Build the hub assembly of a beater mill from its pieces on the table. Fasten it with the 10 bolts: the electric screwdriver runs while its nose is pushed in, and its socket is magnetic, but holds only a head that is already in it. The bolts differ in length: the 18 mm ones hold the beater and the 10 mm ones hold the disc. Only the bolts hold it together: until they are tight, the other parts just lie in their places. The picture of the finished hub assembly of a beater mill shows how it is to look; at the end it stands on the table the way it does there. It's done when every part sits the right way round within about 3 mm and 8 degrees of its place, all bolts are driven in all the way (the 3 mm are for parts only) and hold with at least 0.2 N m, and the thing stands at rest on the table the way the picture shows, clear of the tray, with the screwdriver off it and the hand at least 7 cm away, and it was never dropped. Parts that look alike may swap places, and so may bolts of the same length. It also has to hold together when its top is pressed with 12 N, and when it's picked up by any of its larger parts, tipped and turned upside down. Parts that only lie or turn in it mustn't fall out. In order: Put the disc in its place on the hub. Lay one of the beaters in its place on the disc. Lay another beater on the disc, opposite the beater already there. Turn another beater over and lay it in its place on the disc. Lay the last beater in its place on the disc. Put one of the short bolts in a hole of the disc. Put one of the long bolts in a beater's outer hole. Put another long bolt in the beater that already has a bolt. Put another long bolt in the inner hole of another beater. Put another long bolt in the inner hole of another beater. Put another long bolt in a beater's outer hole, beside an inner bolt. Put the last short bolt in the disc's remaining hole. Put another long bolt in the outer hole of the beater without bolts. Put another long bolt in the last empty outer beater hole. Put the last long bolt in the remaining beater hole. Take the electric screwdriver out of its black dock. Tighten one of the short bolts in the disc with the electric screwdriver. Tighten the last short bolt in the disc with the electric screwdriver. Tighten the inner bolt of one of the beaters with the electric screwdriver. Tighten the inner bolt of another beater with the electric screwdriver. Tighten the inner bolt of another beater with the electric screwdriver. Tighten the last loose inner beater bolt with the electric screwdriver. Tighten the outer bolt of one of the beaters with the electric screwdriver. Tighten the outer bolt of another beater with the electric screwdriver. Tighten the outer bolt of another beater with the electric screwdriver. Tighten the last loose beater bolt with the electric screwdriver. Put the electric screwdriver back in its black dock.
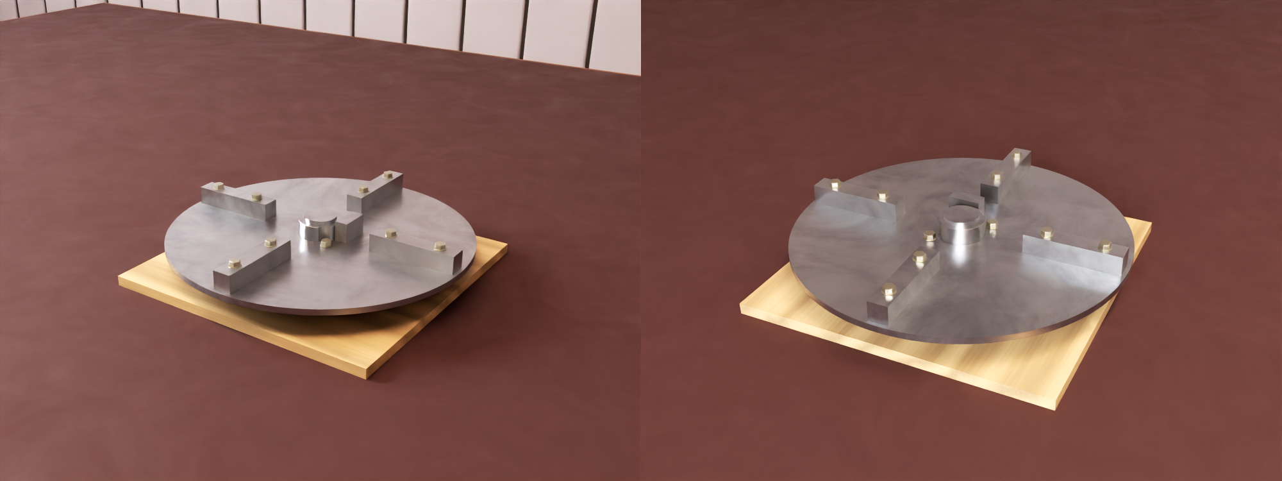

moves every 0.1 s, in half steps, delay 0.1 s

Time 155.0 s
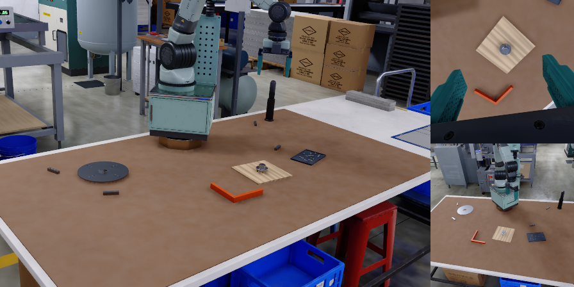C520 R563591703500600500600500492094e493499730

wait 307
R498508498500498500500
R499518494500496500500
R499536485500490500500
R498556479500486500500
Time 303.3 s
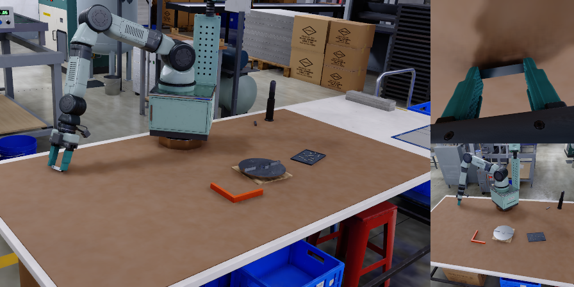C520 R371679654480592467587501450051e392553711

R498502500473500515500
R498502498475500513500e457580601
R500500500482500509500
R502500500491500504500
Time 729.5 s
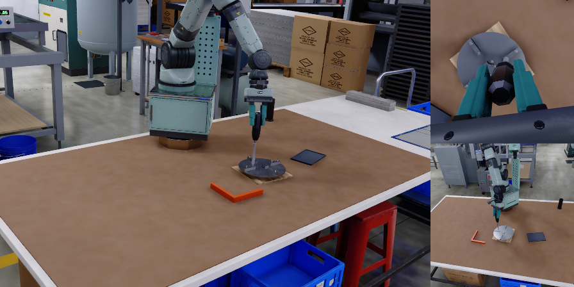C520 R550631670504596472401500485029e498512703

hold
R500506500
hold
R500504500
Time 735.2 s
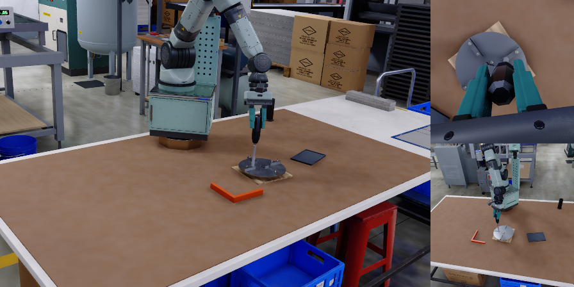C520 R550634670504596472401500485029e500513702

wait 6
R498500500
R498492500
R498484500
R500474498
R501474504
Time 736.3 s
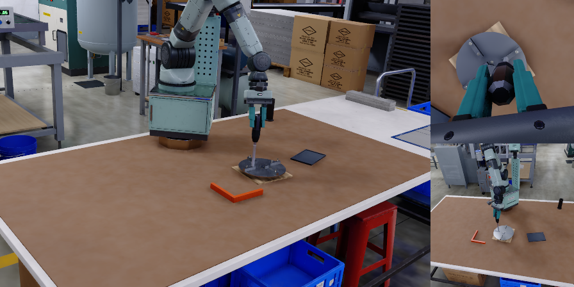C520 R549632670504596472401500485029e499512703

R503486513
R506494532
R510496553
R511496567
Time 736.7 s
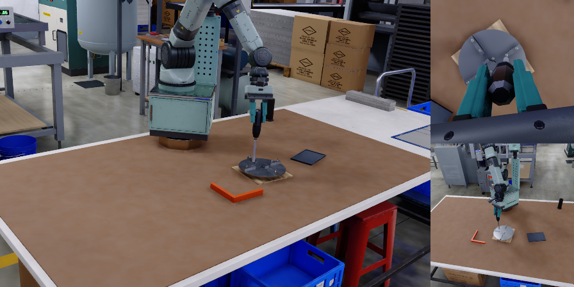C520 R550629673504596472401500485029e497510706

R510498569
R507500556
R505502536
R502502519
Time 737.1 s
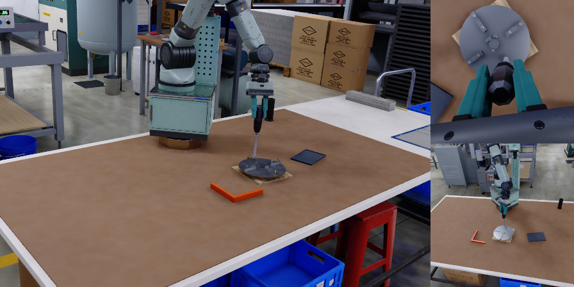C520 R552629687504596472401500485029e500508712

hold
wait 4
R500498500
hold
hold
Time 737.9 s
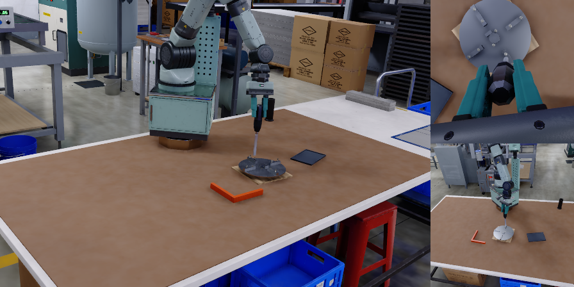C520 R552629689504596472401500485029e501508713

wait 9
R501500496
R500502492
R500502490
R500502488
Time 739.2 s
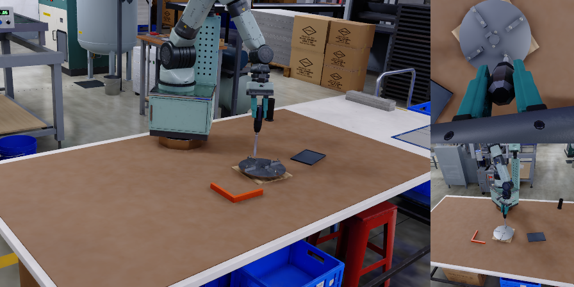C520 R552629688504596472401500485029e501508712

R502502490
R501502494
R500502498
R500502500
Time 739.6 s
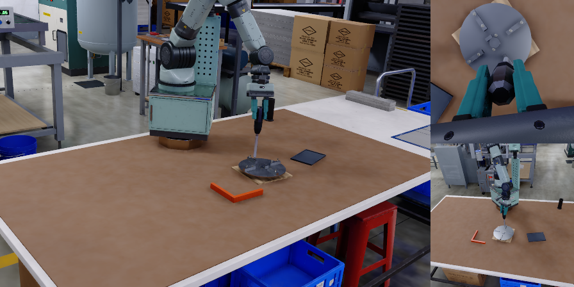C520 R553630686504596472401500485029e501509711

R500502500
R500502500
R500502500
R500502502
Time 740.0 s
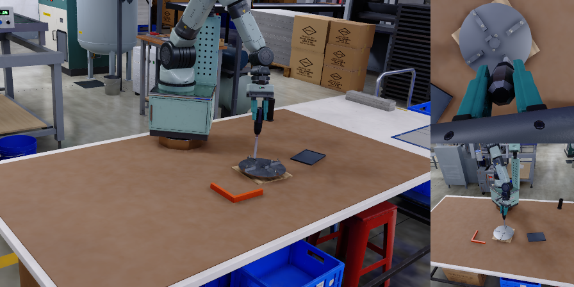C520 R553631686504596472401500485029e502509711

hold
R500504500
hold
hold
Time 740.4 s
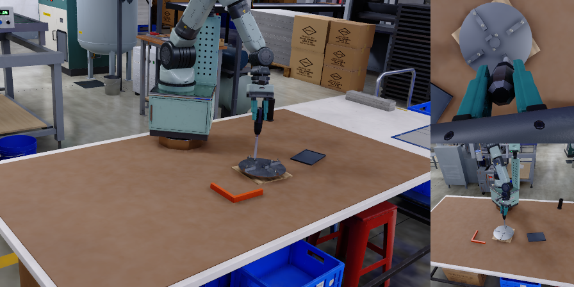C520 R553631687504596472401500485029e502509711

hold
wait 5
R500506500
hold
hold
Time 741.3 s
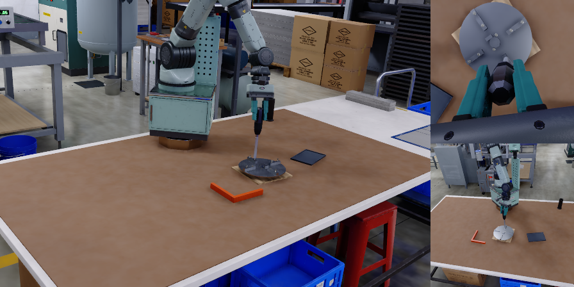C520 R553631687504596472401500485029e502509711

hold
R500506500
R500506498
hold
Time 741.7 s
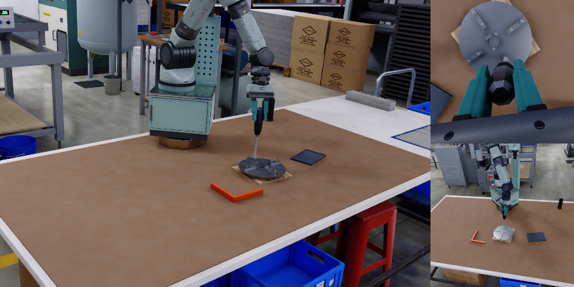C520 R553631687504596473401500485029e502509711

hold
hold
hold
R498506500
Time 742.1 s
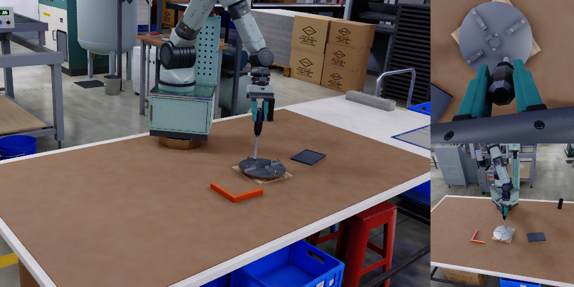C520 R553632687504596472401500485029e503510710

hold
hold
R500504498
R500506498
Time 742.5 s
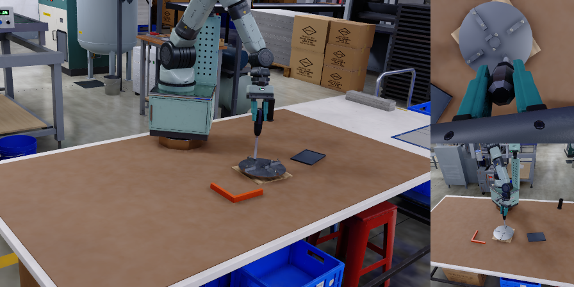C520 R553632687504596472401500485029e503510711

hold
hold
hold
R498506500
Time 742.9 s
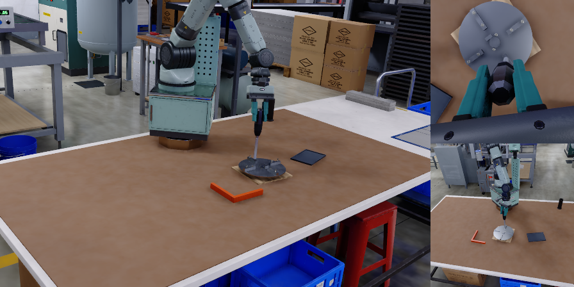C520 R553632687504596473401500485029e503510710

hold
hold
hold
hold
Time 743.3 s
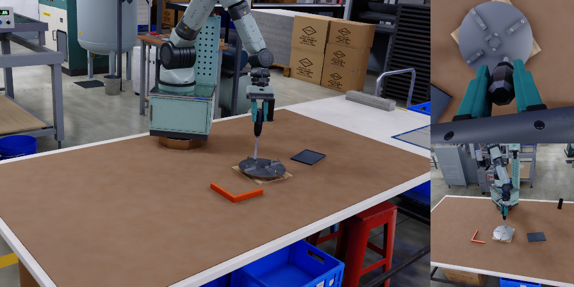C520 R553632687504596472401500485029e503510710

R500506500
hold
hold
hold
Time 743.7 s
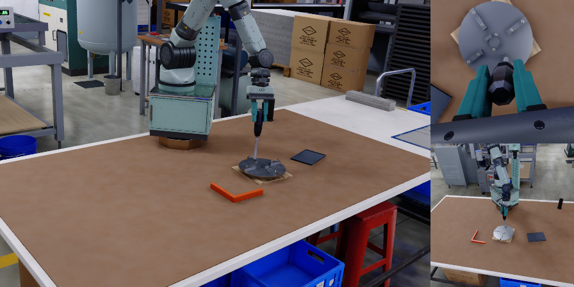C520 R553633687504596472401500485029e503510710

R498506498
hold
hold
R500506500
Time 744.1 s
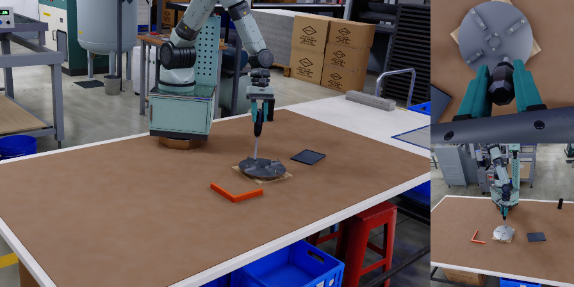C520 R553633687504596473401500485029e503510710

hold
hold
hold
hold
